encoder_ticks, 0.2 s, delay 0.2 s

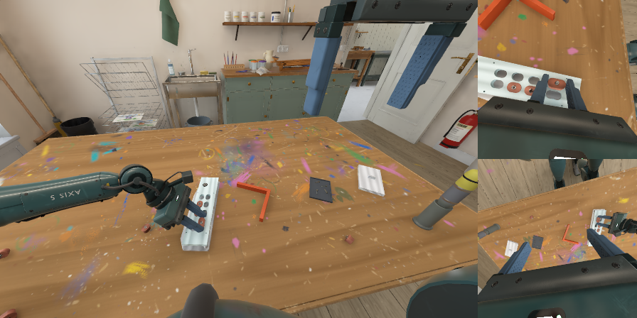R joints -9 139 52 107 -31 100 -129, 291 -196 1184, 1 0 -100, 0 100 0, 110. L joints 83 42 -99 106 -73 50 -48, 410 43 818, -11 -58 -81, -98 19 -1, 34. Torso joints 305. Base. Camera 115 -16 1248, 79 -15 -60, -18 -98 0
1950,3634,2642,3266,1691,3188,581,110,2998,2524,917,3253,1223,2618,1503,34,305,0,0,2048

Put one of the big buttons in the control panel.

1949,3634,2642,3266,1691,3188,580,110,2992,2524,915,3252,1219,2613,1500,0,305,0,0,2048
